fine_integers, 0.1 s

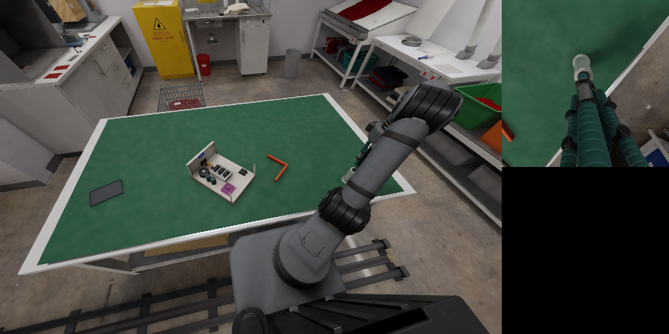R 370 -455 160, 0 0 -100, -28 -96 0, 30. Base. Camera 13 152 766, 58 -13 -80, -22 -98 0
36972,-45512,16001,-31077,4377,-61,3026,0,0,0

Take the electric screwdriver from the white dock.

36994,-45420,19376,-31083,4398,-64,0,0,12,1
